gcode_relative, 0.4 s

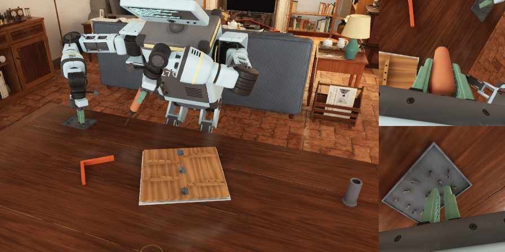R 369 -411 31, 5 -2 -100, 54 84 1, 9. L 476 -17 263, -8 -49 -87, -88 -36 29, 32. Base. Camera 1484 552 784, -82 -29 -50, -34 94 1

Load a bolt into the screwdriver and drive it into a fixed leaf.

T1 G91 G1 X0.3 Y1.2 Z-13.4 A-0.6 B0.3 C-0.5 S9.5
T2 G91 G1 X0.0 Y0.0 Z0.0 A0.0 B0.0 C0.0 S0.4
